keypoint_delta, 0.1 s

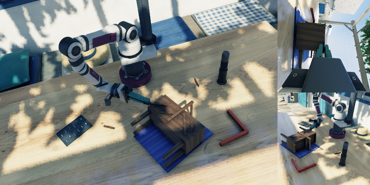R -83 826 681, 86 0 -51, 0 -100 0, 7. Camera 947, -11 74 66, 99 14 0

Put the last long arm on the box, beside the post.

R500485499502493502502507501
